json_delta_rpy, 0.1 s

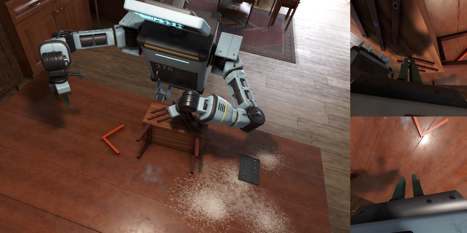R 524 -365 237, 0 -1 -100, 67 74 -1, 18. L 371 88 182, -37 -35 -86, 73 -68 -4, 6. Base. Camera 1159 258 1019, -67 -14 -73, -30 95 9

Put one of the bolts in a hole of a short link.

{"left": {"position": {"x": -0.1, "y": -2.6, "z": -1.5}, "grip": 0.00}}
